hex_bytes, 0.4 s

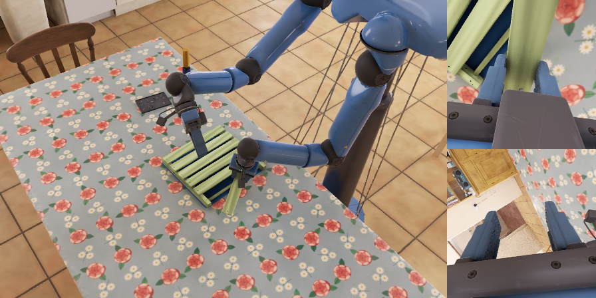R -41 1007 911, 36 55 -76, -7 82 56, 58. L 97 1292 1048, -5 96 27, 94 14 -31, 39. Base. Camera 1414, 2 74 68, 100 -2 0

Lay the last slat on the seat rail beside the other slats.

8008008008008008006189196EDA945FE611D49BBA800800800
